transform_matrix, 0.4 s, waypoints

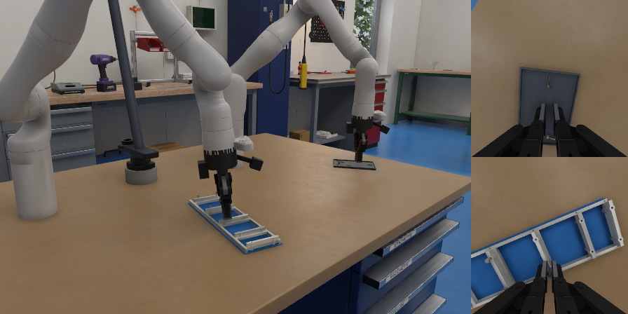R 441 -20 48, 11 5 -99, 81 -59 6, 6. L 369 683 42, 0 0 -100, 67 -74 0, 10. Camera 1093 -584 408, -71 65 -26, 67 74 1
right matrix: 0.580 0.808 0.106 0.441 0.808 -0.587 0.052 -0.020 0.104 0.055 -0.993 0.048; gripper: 0.006
left matrix: 0.743 0.669 -0.002 0.369 0.669 -0.743 0.000 0.683 -0.002 -0.001 -1.000 0.042; gripper: 0.010

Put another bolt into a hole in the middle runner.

right matrix: 0.580 0.808 0.106 0.441 0.808 -0.587 0.052 -0.020 0.104 0.055 -0.993 0.049; gripper: 0.021
